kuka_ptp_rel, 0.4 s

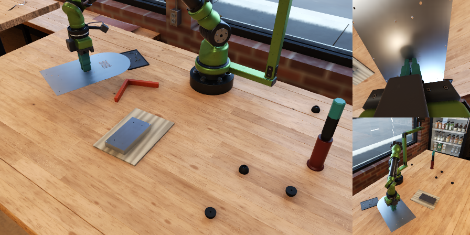R joints 30 34 -25 90 -3 70 -59, 310 -347 105, 0 0 -100, -33 -94 0, 8. Camera 968 527 720, -63 -45 -63, -58 81 0

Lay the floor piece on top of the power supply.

PTP_REL {A1 -10.33, A2 -8.15, A3 1.70, A4 11.02, A5 -2.58, A6 -4.81, A7 6.67}
GRIP(0.0)
